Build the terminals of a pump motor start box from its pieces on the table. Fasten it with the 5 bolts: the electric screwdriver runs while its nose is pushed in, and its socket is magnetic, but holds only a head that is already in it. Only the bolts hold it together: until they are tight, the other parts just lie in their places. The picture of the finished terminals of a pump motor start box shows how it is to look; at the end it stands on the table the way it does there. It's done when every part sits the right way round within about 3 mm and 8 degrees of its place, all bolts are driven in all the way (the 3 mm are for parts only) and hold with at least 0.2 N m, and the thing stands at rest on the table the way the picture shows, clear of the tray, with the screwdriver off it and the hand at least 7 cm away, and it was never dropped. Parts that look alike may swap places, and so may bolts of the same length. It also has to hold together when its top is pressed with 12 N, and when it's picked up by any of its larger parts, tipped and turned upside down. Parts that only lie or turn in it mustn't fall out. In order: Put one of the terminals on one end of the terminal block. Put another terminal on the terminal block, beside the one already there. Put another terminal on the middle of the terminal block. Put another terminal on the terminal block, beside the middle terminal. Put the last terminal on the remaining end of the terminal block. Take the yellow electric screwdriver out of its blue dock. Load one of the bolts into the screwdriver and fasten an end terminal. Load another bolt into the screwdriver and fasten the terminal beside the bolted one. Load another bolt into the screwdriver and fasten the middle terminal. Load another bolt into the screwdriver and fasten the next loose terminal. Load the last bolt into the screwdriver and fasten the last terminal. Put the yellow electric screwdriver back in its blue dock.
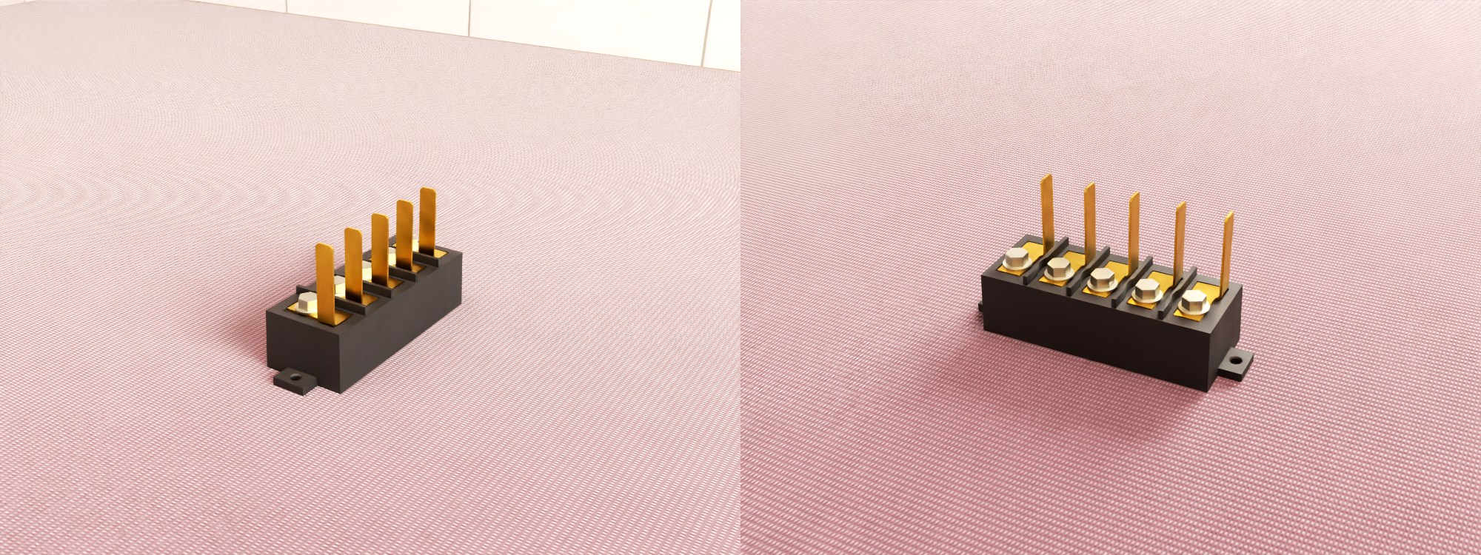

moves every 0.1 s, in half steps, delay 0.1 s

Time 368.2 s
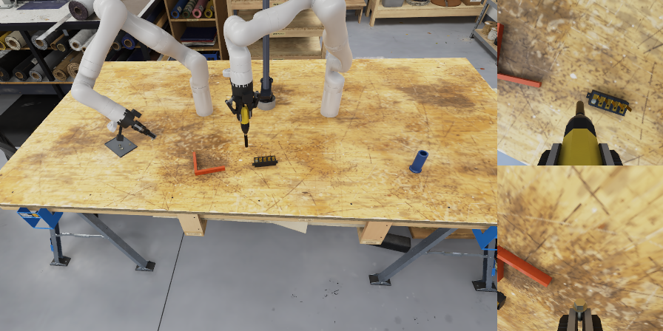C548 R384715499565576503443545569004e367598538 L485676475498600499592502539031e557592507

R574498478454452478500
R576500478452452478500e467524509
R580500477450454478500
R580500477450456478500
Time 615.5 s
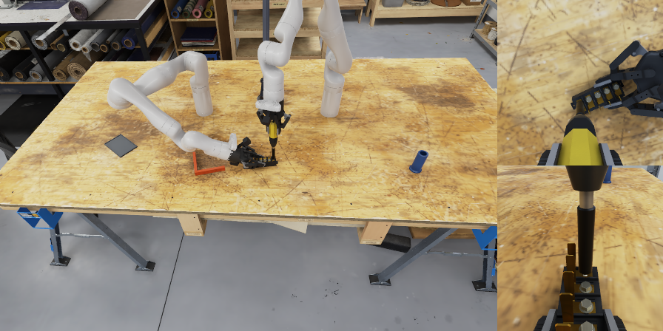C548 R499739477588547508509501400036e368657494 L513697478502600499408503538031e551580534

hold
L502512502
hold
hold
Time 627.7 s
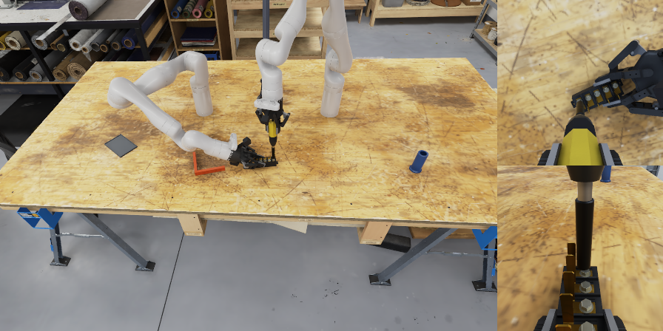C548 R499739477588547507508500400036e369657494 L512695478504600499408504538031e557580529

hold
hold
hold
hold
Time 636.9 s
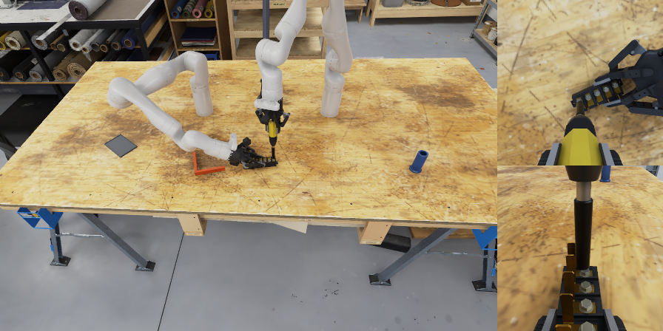C548 R499739476588547507508500400036e368657494 L512695478504600499408504538031e557580529

hold
hold
hold
hold
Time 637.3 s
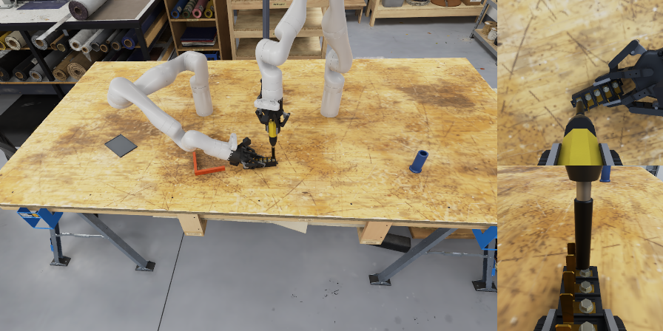C548 R499739476588547507508500400036e369657494 L512695478504600499408504538031e557580529

hold
hold
hold
hold
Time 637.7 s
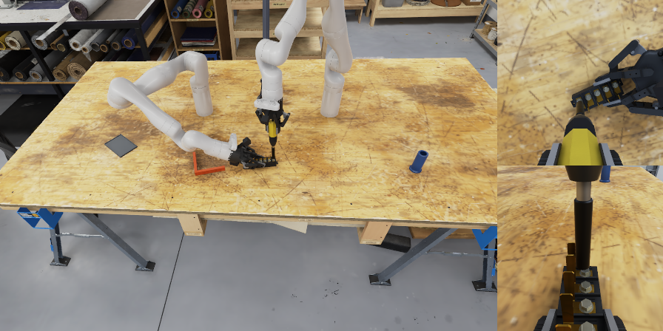C548 R499739476588547507508500400036e368657494 L512695478504600499408504538031e557580529

hold
hold
hold
hold
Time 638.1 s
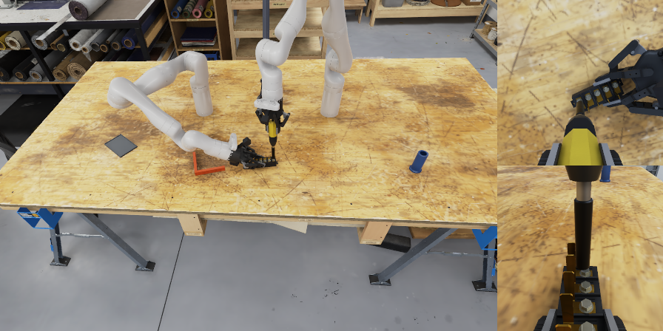C548 R499739476588547507508500400036e368657494 L512695478504600499408504538031e557580529

hold
hold
hold
hold
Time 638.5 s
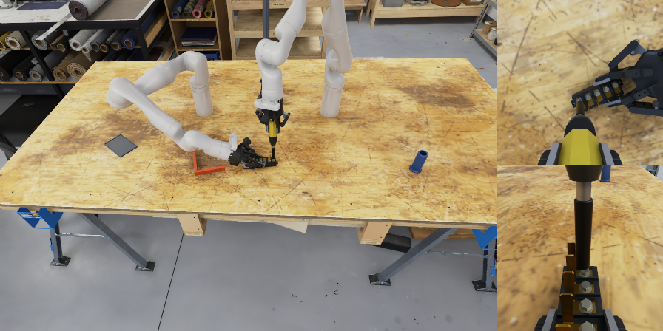C548 R499739476588547507508500400036e369657494 L512695478504600499408504538031e557580529

hold
hold
hold
hold
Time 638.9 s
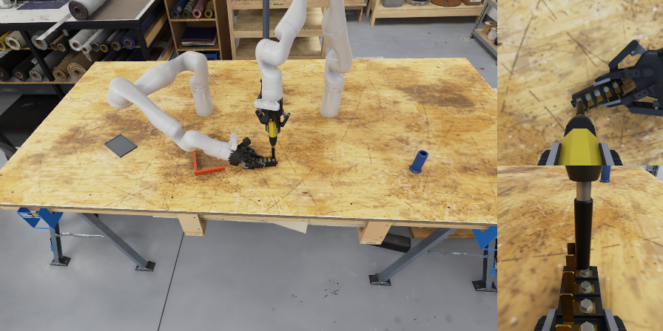C548 R499739476588547507508500400036e368657494 L512695478504600499408504538031e557580529

hold
hold
hold
hold
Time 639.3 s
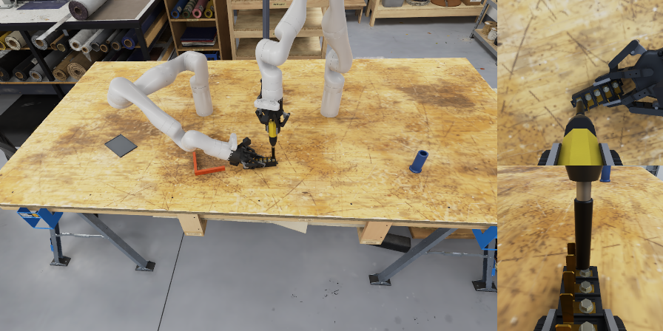C548 R499739476588547507508500400036e368657494 L512695478504600499408504538031e557580529

hold
hold
hold
hold
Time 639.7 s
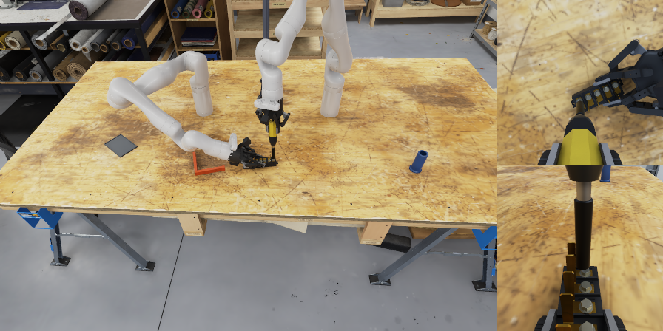C548 R499739476588547507508500400036e369657494 L512695478504600499408504538031e557580529

hold
hold
hold
hold
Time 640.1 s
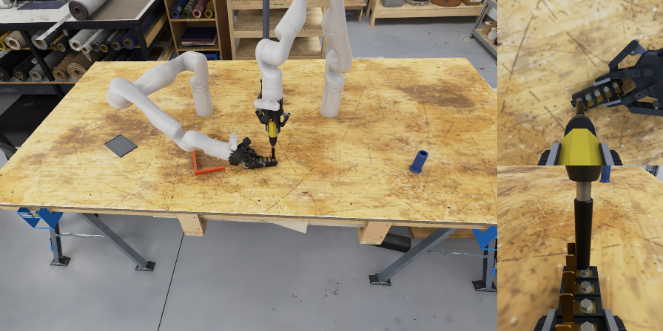C548 R499739477588547507508500400036e368657494 L512695478504600499408504538031e557580529

hold
hold
hold
hold
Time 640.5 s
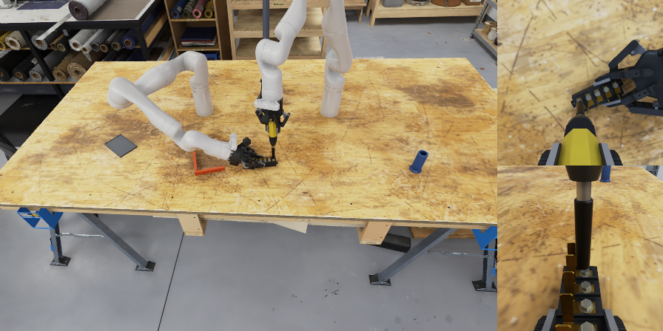C548 R499739477588547507508500400036e368657494 L512695478504600499408504538031e557580529

hold
hold
hold
hold
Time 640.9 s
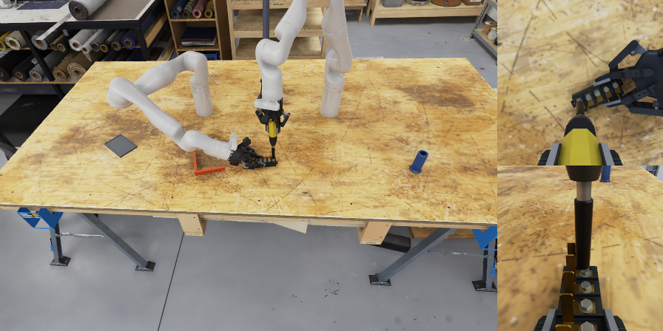C548 R499739477588547507508500400036e369657494 L512695478504600499408504538031e557580529

hold
hold
hold
hold
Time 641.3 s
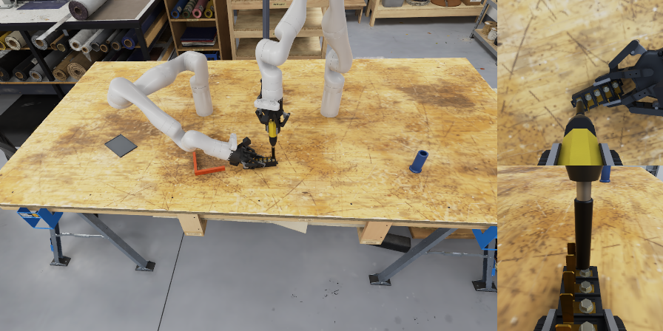C548 R499739477588547507508500400036e368657494 L512695478504600499408504538031e557580529

hold
hold
hold
hold
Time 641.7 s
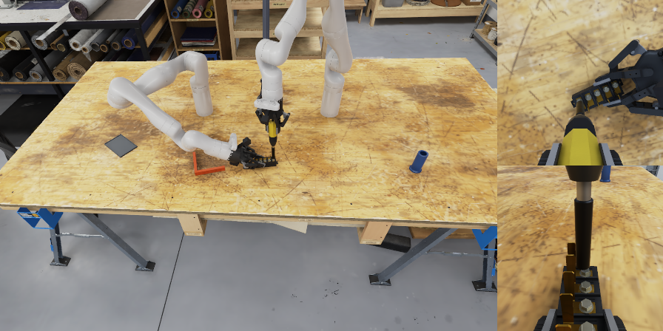C548 R499739477588547507508500400036e368657494 L512695478504600499408504538031e557580529

hold
hold
hold
hold
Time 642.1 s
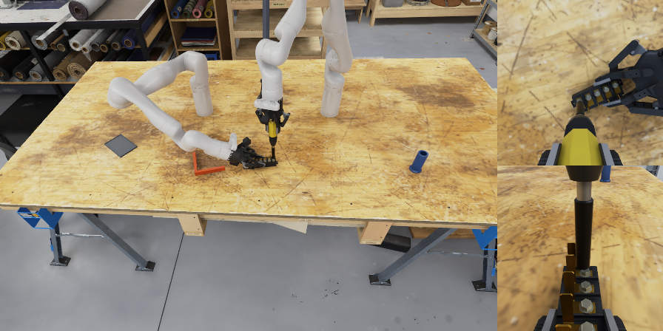C548 R499739477588547507508500400036e369657494 L512695478504600499408504538031e557580529

hold
hold
hold
hold
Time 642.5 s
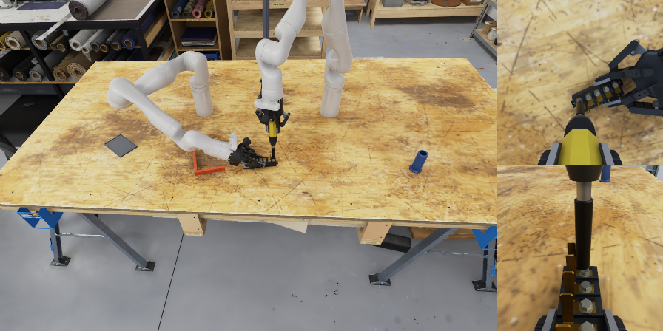C548 R499739477588547507508500400036e368657494 L512695478504600499408504538031e557580529

hold
hold
hold
hold
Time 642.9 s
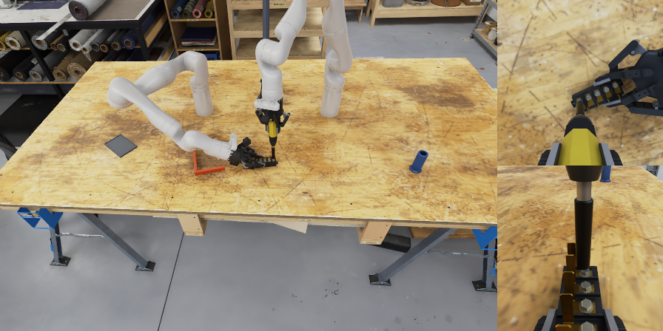C548 R499739477588547507508500400036e368657494 L512695478504600499408504538031e557580529

hold
hold
hold
hold
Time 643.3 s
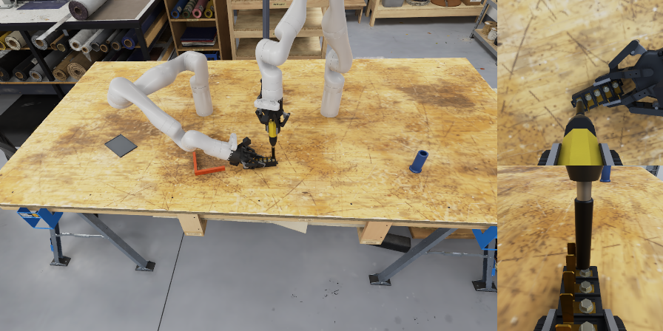C548 R499739477588547507508500400036e369657494 L512695478504600499408504538031e557580529

hold
hold
hold
hold
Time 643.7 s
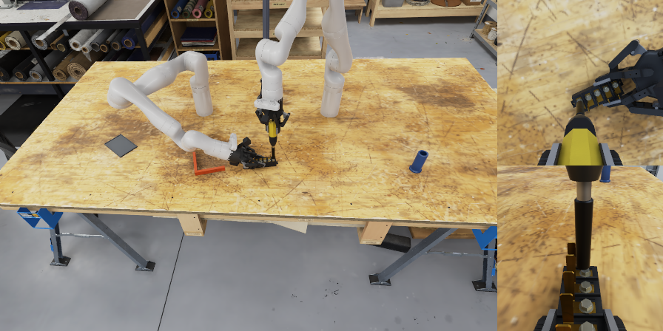C548 R499739477588547507508500400036e368657494 L512695478504600499408504538031e557580529

hold
hold
hold
hold
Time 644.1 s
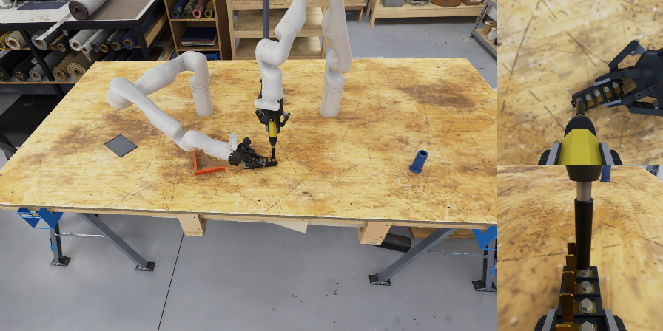C548 R499739477588547507508500400036e368657494 L512695478504600499408504538031e557580529

hold
hold
hold
hold
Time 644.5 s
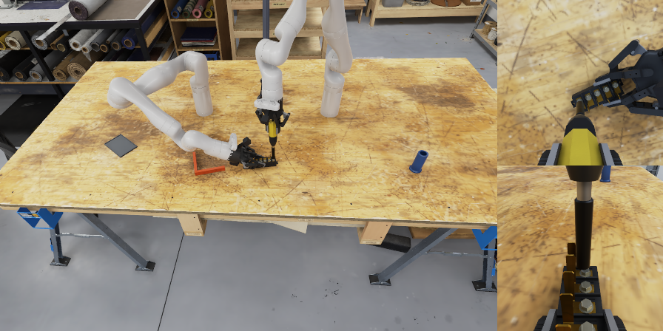C548 R499739477588547507508500400036e369657494 L512695478504600499408504538031e557580529

hold
hold
hold
hold
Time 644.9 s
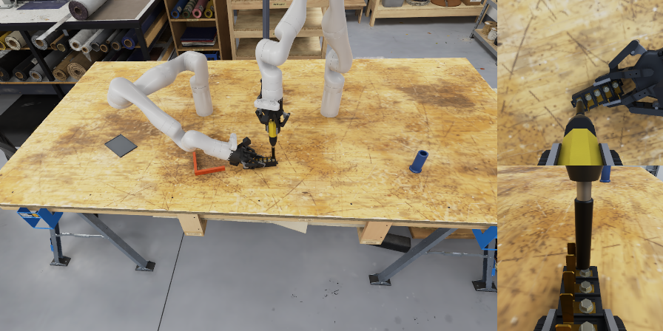C548 R499739477588547507508500400036e368657494 L512695478504600499408504538031e557580529

hold
hold
hold
hold
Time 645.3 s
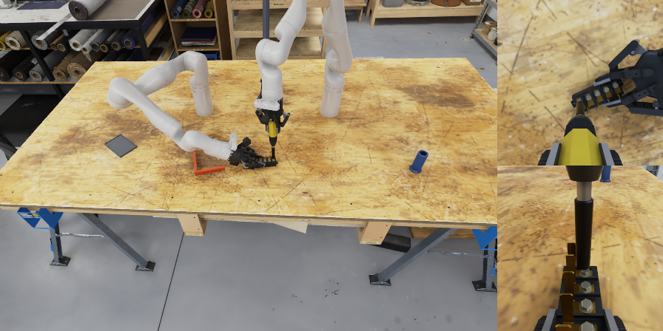C548 R499739477588547507508500400036e368657494 L512695478504600499408504538031e557580529

hold
hold
hold
hold
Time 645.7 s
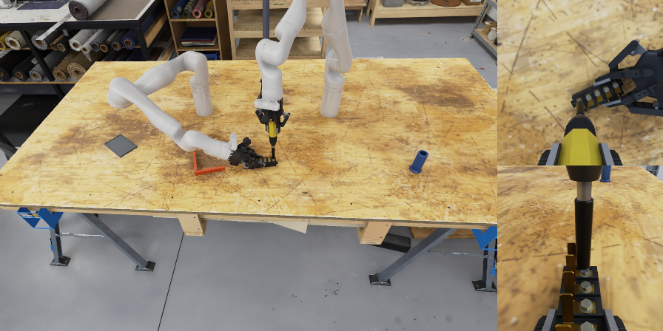C548 R499739477588547507508500400036e369657494 L512695478504600499408504538031e557580529

hold
hold
hold
hold
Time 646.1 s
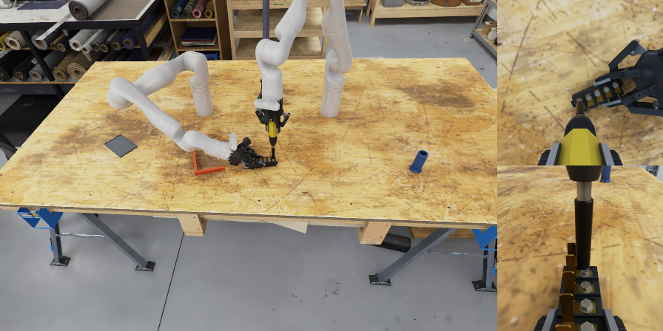C548 R499739477588547507508500400036e368657494 L512695478504600499408504538031e557580529

L500496500
L500490502
R500506504502500502505 L502478502
L508464499
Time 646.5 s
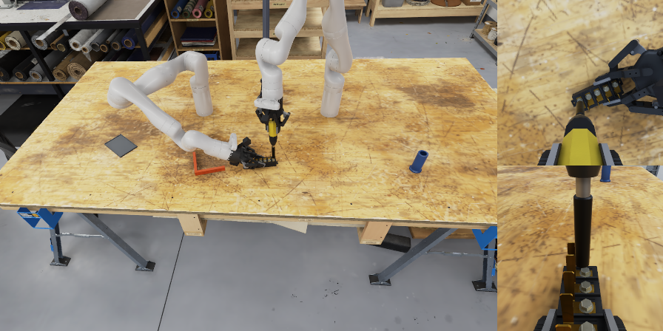C548 R499739477588547507508500400036e368657494 L512692478504600499408504538031e558580530

L522456498
R498506504 L546454494
R498506504500498502518 L570456492
R498504504 L591460488
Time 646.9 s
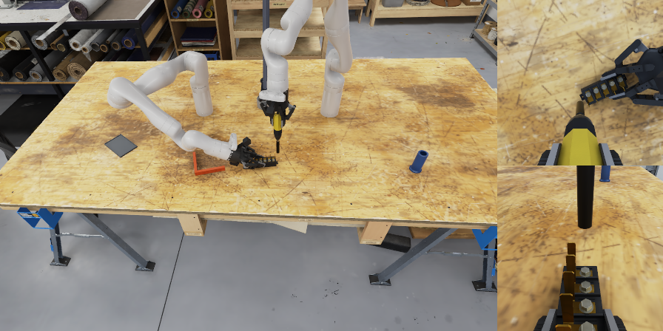C548 R499740477587548508508501400053e369657494 L521684477504600499408504538031e565576533

R500496500500500500500 L603466489
L607468489
R498498500 L607470489
R494494499 L607474487500500500500
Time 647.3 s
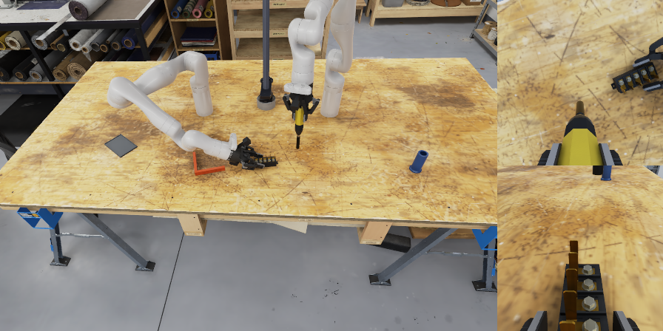C548 R499739477588548508508501400054e368656494 L543678475504600499408504538031e576572539

R484488499 L607480485
R470480496 L609484485
R455472496e478462526 L609486485500500500500
R445466494 L611488487
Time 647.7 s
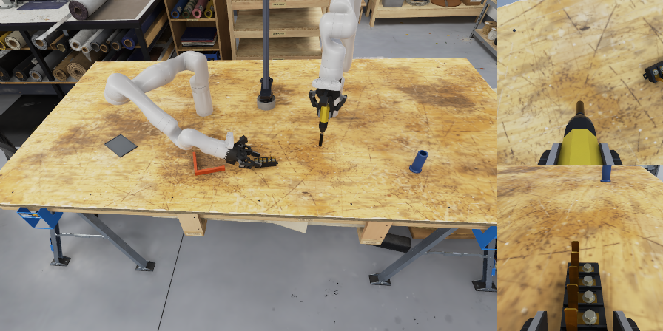C548 R493736477587548507508501400054e365651498 L565675472503600499408503539031e583570543

R444464499500500504500 L611488487
R444460503501500512500 L611486487
R445456509500498520500 L611486485
R443454515498498528500 L609490483500500500500
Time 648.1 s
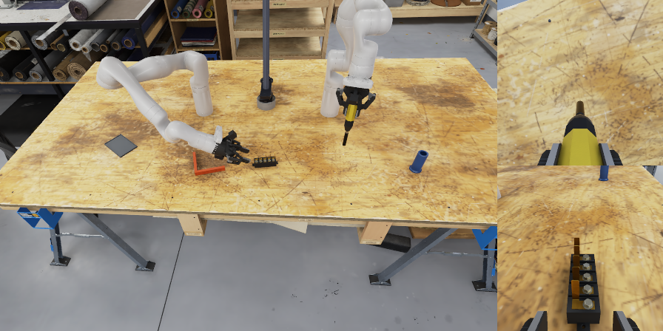C548 R480726478582557507508501400054e363634506 L591672469503600499408503539031e588570544

R441456515497500534500 L607496483
R443458515497500538500 L607496485
R445462515499500538500 L607494489
R445464515499498538500 L608494491
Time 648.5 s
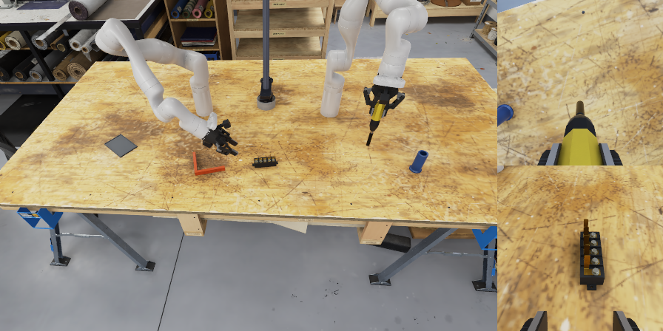C548 R468718481565576506507502400054e376605518 L614671466503600499408503539031e592571539

R441468513497498538500 L608498493
R441468511497500538500 L612500491
R441470513497500538500 L612504491
R441472513497498538500 L611506489
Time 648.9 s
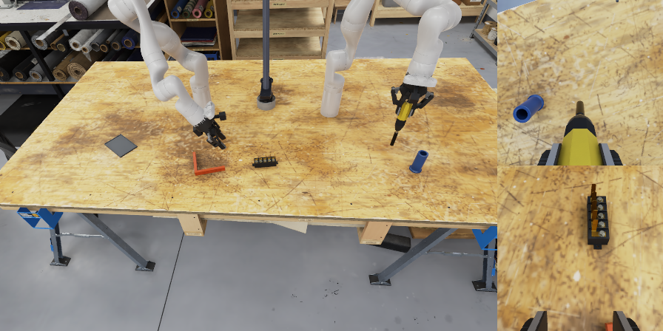C548 R457712483545589504507501400054e393587531 L634672464503600500408503539031e598574531

R441472513499498540500 L609508485500500502500e540524445
R441474513499500540500 L605510485
R445476515497500538500 L592510490
R445484515497500536500 L568506492
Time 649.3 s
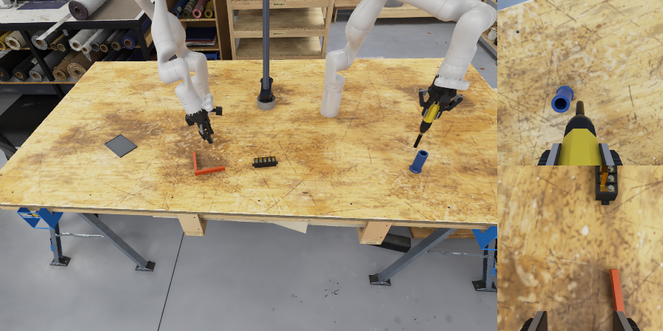C548 R444706486520598503507502400054e407578541 L655674462502600500408502539031e607579520

R453486512499498534500 L542504495
R465490509500500526500 L518500497
R478494504499500516500
R488498503
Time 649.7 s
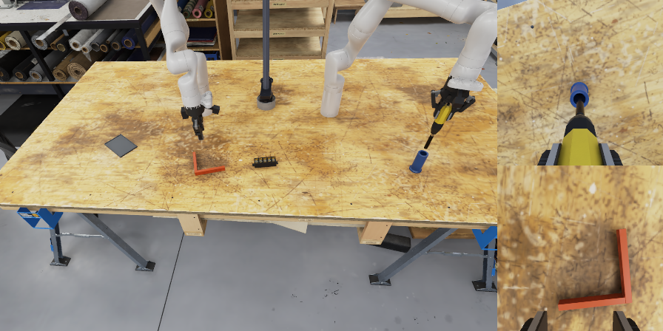C548 R437704488502600502506502400054e414575545 L661675461502600500408502539031e610581518

hold
R502500500
L500498500
hold
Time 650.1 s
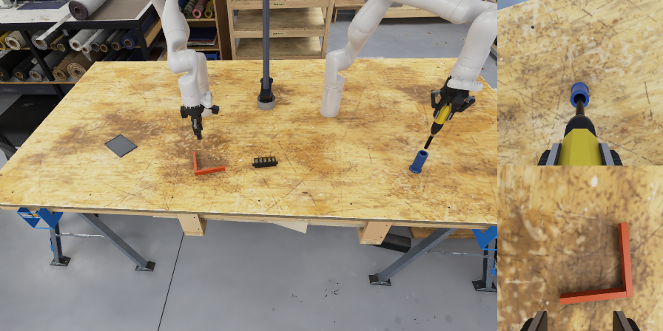C548 R436704488501600502506502400054e415575545 L661674461502600500408502539031e610581518

hold
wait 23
L500504500
L500512498
L500524498
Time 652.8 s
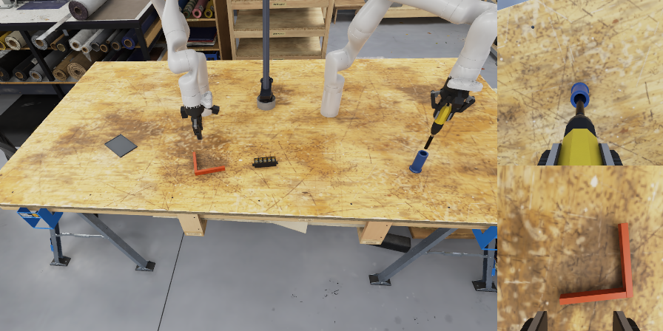C548 R436704488501600502506502400054e415575545 L661676461502600500408502539031e610581518

L500534498
L500546498498500498500
L498554500
L498558500
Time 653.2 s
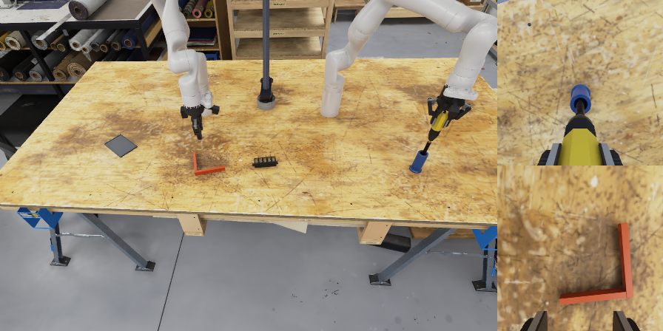C548 R436704488501600502506502400054e415575545 L661685461503600499408503539031e611582516

L500556500
L500552500
L500544500500500500504
L500534500
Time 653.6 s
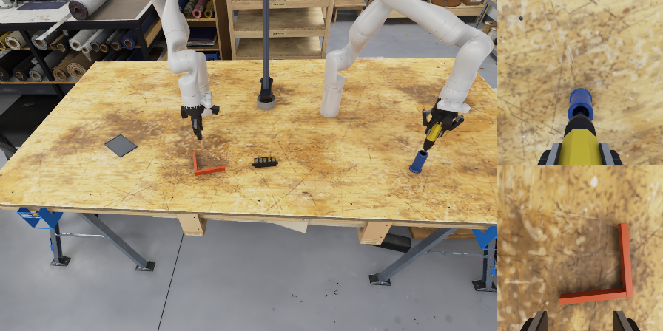C548 R436704488501600502506502400054e415575545 L661698460503600499408503539031e612584512

L500526500
L500518500
L500514500
L500510502
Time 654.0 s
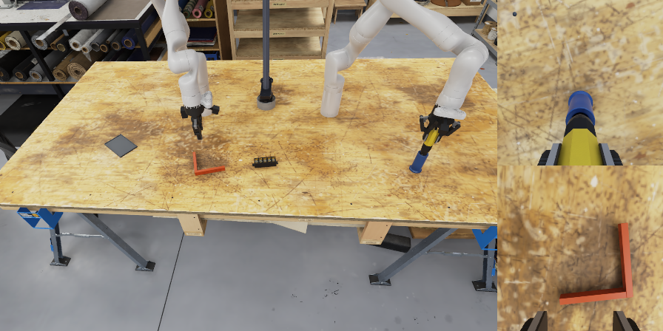C548 R436704488501600502506502400054e415575545 L661702461503600499408503539031e613586511

L502506500500500500525
L500504500
hold
hold
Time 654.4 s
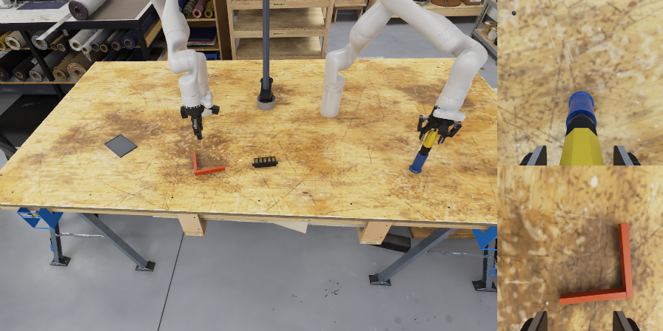C548 R436704488501600502506502400054e415575545 L661703461503600499408503539056e613586510

hold
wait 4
Le528494522
hold
hold
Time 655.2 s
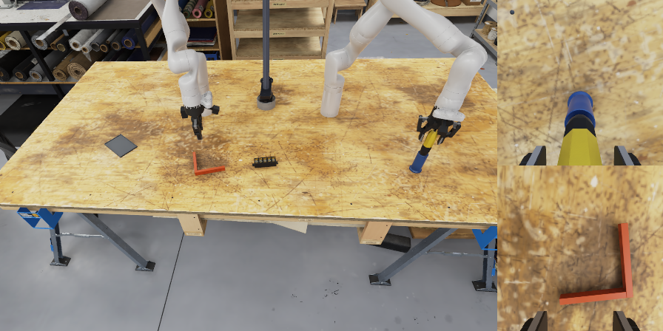C548 R436704488501600502506502400054e415575545 L661703461503600499408503539056e617585513

hold
hold
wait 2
L500496500
L500488500
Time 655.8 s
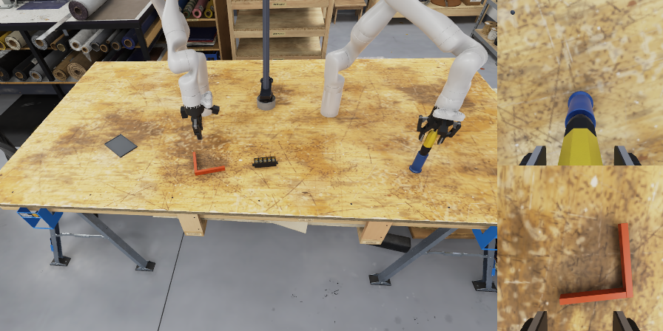C548 R436704488501600502506502400054e415575545 L661703461503600499408503539056e617585513

L500474500
L500456502
L500440500
L500432500
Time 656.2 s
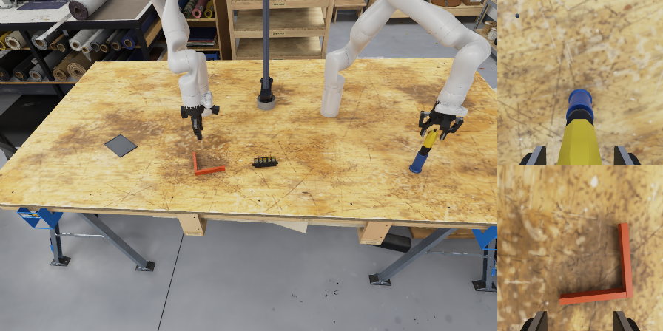C548 R436704488501600502506502400054e415575545 L661694461503600499408503539056e615583516

L500432500
L500434500
L500444502
L500460502
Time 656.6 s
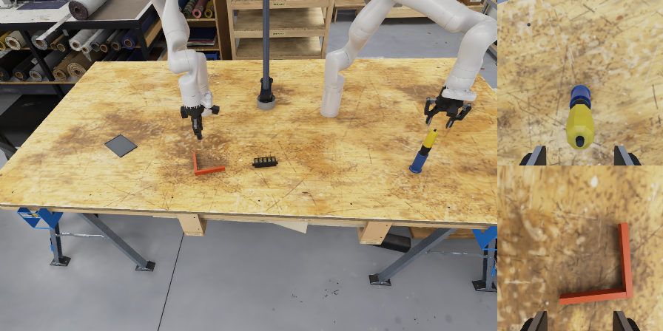C548 R436704488501600502506502400054e415575545 L661680461503600499408503539056e613580520

L502476500
hold
hold
hold
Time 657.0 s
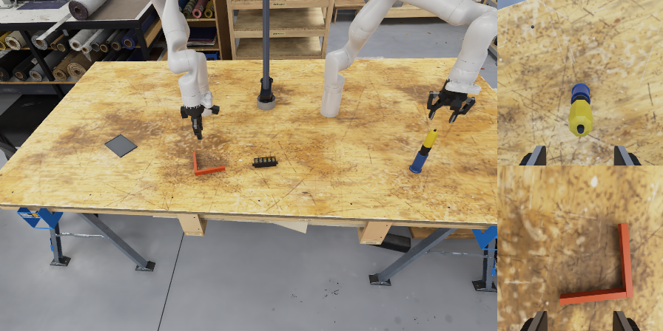C548 R436704488501600502506502400054e415575545 L661677461503600499408503539056e613580521

hold
hold
hold
hold
